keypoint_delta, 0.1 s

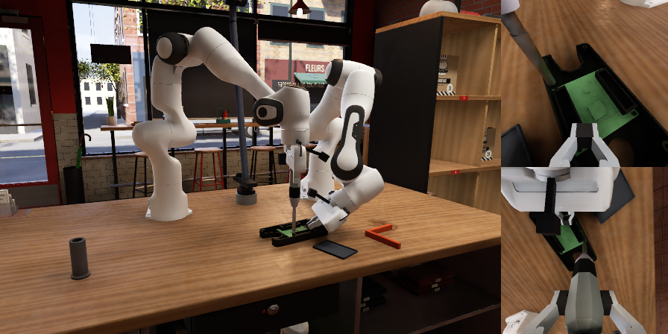R 141 233 1054, 1 100 0, 4 0 -100, 34. L 208 410 1104, -81 58 -3, -3 1 100, 0. Camera 451, 0 18 98, 100 0 0

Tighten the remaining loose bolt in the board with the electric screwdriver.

R499506500501500465499500533 L499505501501500505501500496
